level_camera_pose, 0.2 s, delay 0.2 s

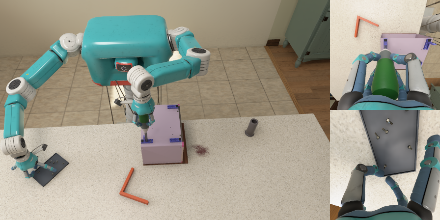R -601 1057 546, 0 100 0, -5 0 -100, 9, tips 0 -11 111, 96 0 109, 0 11 111, -96 0 108. L -85 772 610, -1 100 0, -74 -1 67, 28, tips 0 23 122, 21 0 123, 0 -19 122, -21 0 122. Base. Camera 1088, -1 76 65, 100 1 0
R350764386500600500495500400009t500500500i500500500m500500500r500500500 L479693402499600500426499567028t500500500i500500500m500500500r500500500 B500500500

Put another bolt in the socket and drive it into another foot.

L479685403499600500426499568014t500477488i461494470m498537471r539494471
